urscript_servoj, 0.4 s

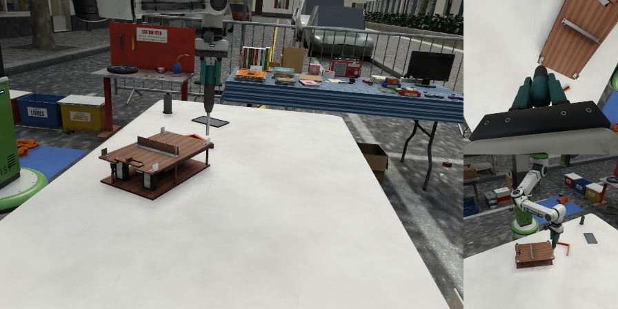R joints 59 75 -82 80 -109 95 93, 851 -169 1045, 2 -4 -100, -97 -26 0, 32. Torso joints 546. Base. Camera 1051 -1331 1266, -9 93 -36, 99 13 7
servoj([1.0367, 1.3049, -1.4313, 1.3909, -1.9039, 1.6547, 1.6270])
rq_move(167)
set_torso([0.546])
set_base([0.000, 0.000, 0.0000])

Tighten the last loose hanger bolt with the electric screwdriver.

servoj([1.0361, 1.2847, -1.4483, 1.3759, -1.9215, 1.6296, 1.6173])
rq_move(255)
